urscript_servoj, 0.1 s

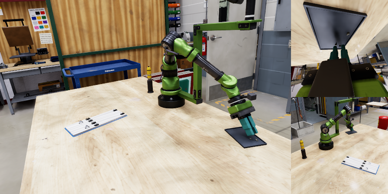R joints -56 51 52 107 -109 37 -111, -49 534 34, -4 57 -82, -100 -7 0, 13. Camera 621 1013 473, -38 -86 -33, -90 43 -8
servoj([-0.9768, 0.8870, 0.9123, 1.8737, -1.9088, 0.6404, -1.9374])
rq_move(219)

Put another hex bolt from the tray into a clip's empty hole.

servoj([-1.0042, 0.9207, 0.8980, 1.8056, -1.8779, 0.6305, -1.9891])
